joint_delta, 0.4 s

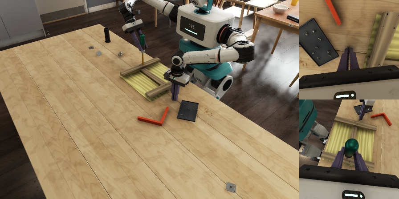R joints 131 59 -124 108 -37 66 118, 404 -152 175, -6 61 -79, 99 11 0, 32. L joints 110 43 -117 108 -80 73 77, 439 198 14, 1 0 -100, 28 -96 0, 5. Torso joints 219. Base. Camera 1138 889 839, -46 -61 -65, -80 60 -1

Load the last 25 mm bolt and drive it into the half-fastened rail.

R496499497502496495499468 L498499500495500500496502 B500500500
